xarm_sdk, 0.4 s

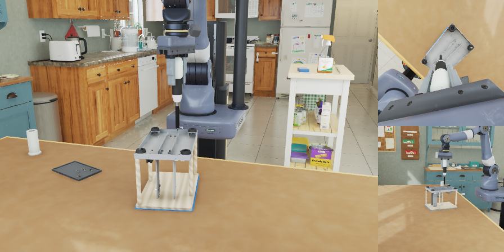R 499 68 336, 0 -1 -100, 94 -34 0, 35. Base. Camera 1422 395 484, -92 -29 -28, -30 95 0
arm.set_servo_cartesian([498.9, 68.1, 335.5, 180.0, 0.7, 69.9])
arm.set_gripper_position(267)
base.move(0.0, 0.0, 0.0)

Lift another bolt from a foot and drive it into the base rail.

arm.set_servo_cartesian([456.8, 45.0, 319.9, 180.1, 0.8, 65.9])
arm.set_gripper_position(9)
base.move(0.0, -0.2, 0.0)
